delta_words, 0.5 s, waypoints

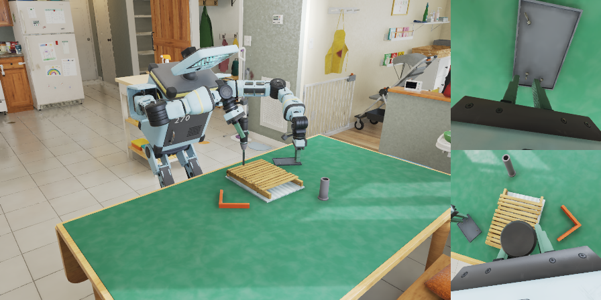R 86 537 1532, 46 86 -22, -45 1 -89, 36. L 396 776 1796, 1 100 0, 1 0 100, 27. Base. Camera 804, 0 37 93, 100 0 0

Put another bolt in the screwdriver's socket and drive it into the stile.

R up 1 tipaway 0 close 10 L down 14 tipaway 0 close 17 B500500500
